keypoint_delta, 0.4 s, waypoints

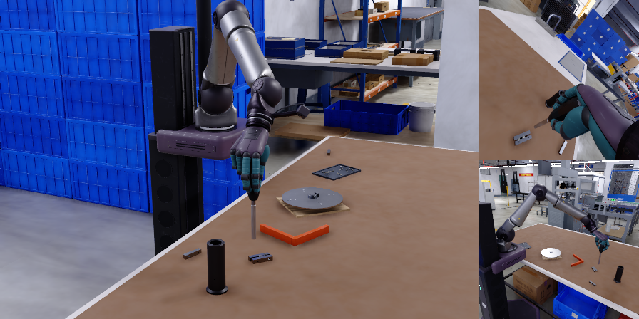R 29 483 1393, -3 99 -10, -35 -10 -93, 20, tips 15 30 124, 24 63 124, 6 67 124, -10 43 56, -22 42 51. Base. Camera 682, 0 29 96, 100 1 0

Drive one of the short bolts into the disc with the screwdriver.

R512529518495499487504502515t502529488i498489496m499484493r500500500l500500500 B500500500
